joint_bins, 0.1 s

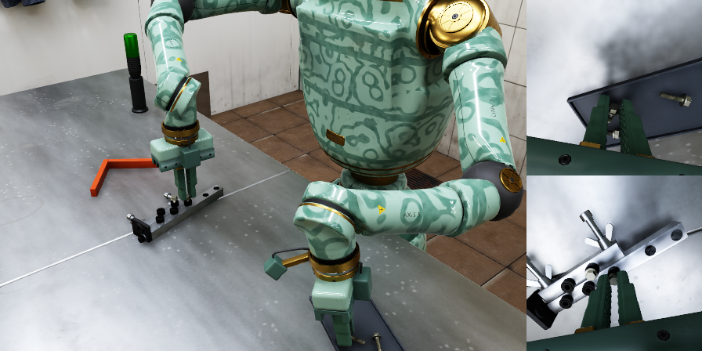R joints 105 9 -111 78 -107 82 -41, 541 -27 53, 0 0 -100, -99 10 0, 9. L joints 52 42 -32 83 101 -142 -163, 526 404 20, -11 15 -98, -81 -58 0, 13. Torso joints 238. Base. Camera 951 760 613, -52 -68 -51, -79 61 0

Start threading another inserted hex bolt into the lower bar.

126 128 131 129 124 130 169 15 131 130 126 130 134 125 133 17 128 128 128 128
